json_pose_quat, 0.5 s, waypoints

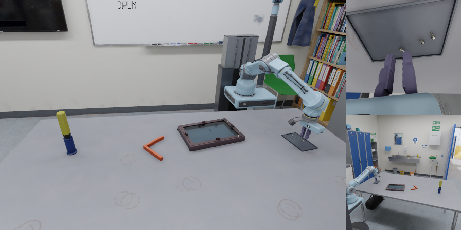R 723 23 804, 0 0 -100, -97 -22 0, 14. Base. Camera 1537 -765 1414, -87 11 -48, 12 99 0
{"arm": {"position": [0.723, 0.023, 0.804], "rotation": [0.001, -0.782, 0.623, 0.002], "gripper": 0.014}, "base": [0.000, 0.000, 0.000]}

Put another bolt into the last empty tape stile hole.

{"arm": {"position": [0.725, 0.023, 0.804], "rotation": [0.019, -0.842, 0.539, 0.035], "gripper": 0.012}}
